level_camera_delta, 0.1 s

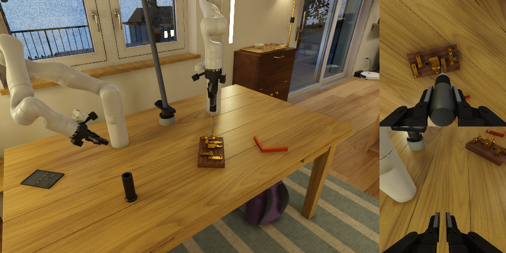R -400 541 883, 52 70 48, 68 -1 -73, 10. L 95 412 1018, 1 100 -1, 28 1 96, 31. Camera 687, -1 48 88, 100 3 0

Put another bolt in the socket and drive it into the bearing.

R446507491488495513500 L501518500500500500469
